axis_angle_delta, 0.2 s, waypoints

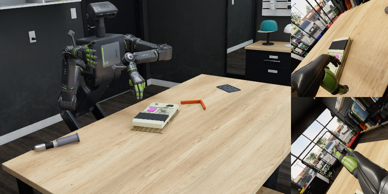R 431 -369 422, 78 62 1, 63 -78 0, 49, tips 69 88 87, 34 146 93, 6 157 97, -23 148 93, -49 124 82. L 387 -105 107, 2 1 -100, -91 42 -1, 69, tips 15 -4 124, 23 -89 126, 6 -89 125, -10 -40 66, -21 -39 59. Base. Camera 1649 -1497 731, -61 72 -32, 77 63 -6

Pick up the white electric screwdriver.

right position: 0.0 0.0 0.0; rotation: 0.07 0.27 -0.96 0.5; gripper: 4.9; thumb: -0.1 0.0 0.1; index: -0.1 0.0 0.0; middle: 0.0 -0.1 0.1; ring: 0.0 0.0 0.0; little: -0.1 0.0 0.1
left position: 0.0 -0.1 0.0; rotation: 1.00 0.10 0.03 0.1; gripper: 6.9; thumb: 0.0 0.0 0.0; index: 0.0 0.0 0.0; middle: 0.0 0.0 0.0; ring: 0.0 0.0 0.0; little: 0.0 0.0 0.0
base: -0.3 -3.3 0.0
